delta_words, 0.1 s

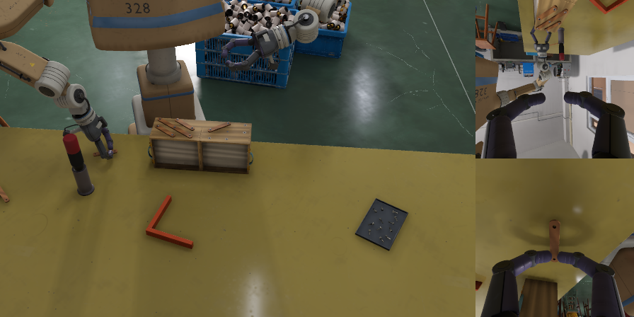R -374 1005 1048, 31 95 6, -17 0 98, 7, tips 0 -12 130, 0 11 129. L -30 684 1066, -92 29 -25, 26 0 -96, 26, tips 0 22 130, 0 -21 131. Base. Camera 1781, 1 70 71, 100 -1 0

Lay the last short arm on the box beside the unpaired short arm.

R right 8 up 21 away 1 tipaway 1 ccw 1 tipright 3 close 7t500505497i500494497 L right 1 down 2 tipleft 1 close 1t500499500i500500500
